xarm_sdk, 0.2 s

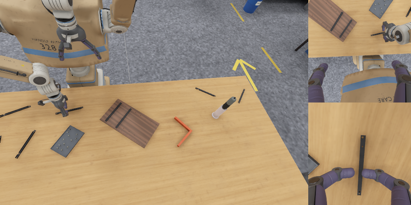R 318 -53 783, 0 0 -100, -98 -19 0, 12, tips 0 -17 129, 0 12 128. L 260 114 1129, 0 0 -100, 0 -100 0, 126, tips 0 75 146, 0 -74 147. Base. Camera 782 276 1637, -47 19 -86, 17 98 12
right.set_servo_cartesian([317.7, -52.6, 783.2, -179.9, -0.1, -79.1])
right.set_gripper_position(81)
right.move_thumb(0.0, -17.1, 128.7)
right.move_index(0.0, 11.6, 128.3)
left.set_servo_cartesian([260.1, 113.6, 1129.1, 180.0, 0.2, 0.0])
left.set_gripper_position(850)
left.move_thumb(0.0, 74.6, 146.0)
left.move_index(0.0, -74.0, 146.6)
base.move(0.0, 0.0, 0.0)

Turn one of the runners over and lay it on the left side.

right.set_servo_cartesian([317.7, -52.8, 783.0, -179.9, -0.1, -79.1])
right.set_gripper_position(122)
right.move_thumb(0.0, -17.7, 130.5)
right.move_index(0.0, 17.2, 131.0)
base.move(0.0, -0.3, 0.0)
